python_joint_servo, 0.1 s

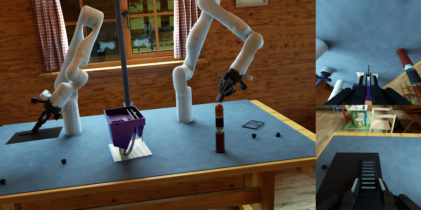R joints 58 34 52 129 29 39 -122, 368 -429 157, 2 -70 -72, -100 -3 0, 41. L joints -43 26 3 103 -25 78 136, 365 460 206, 0 -56 -83, 98 16 -11, 6. Camera 1786 22 599, -96 8 -27, 11 99 -8
right.servo_j([1.015, 0.595, 0.903, 2.257, 0.499, 0.678, -2.135])
right.gripper.move(0.041)
left.servo_j([-0.752, 0.461, 0.051, 1.804, -0.435, 1.354, 2.378])
left.gripper.move(0.006)

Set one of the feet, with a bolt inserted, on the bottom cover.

right.servo_j([1.163, 0.505, 0.929, 2.271, 0.576, 0.720, -2.135])
right.gripper.move(0.031)
left.servo_j([-0.752, 0.461, 0.002, 1.786, -0.520, 1.460, 2.366])
left.gripper.move(0.000)
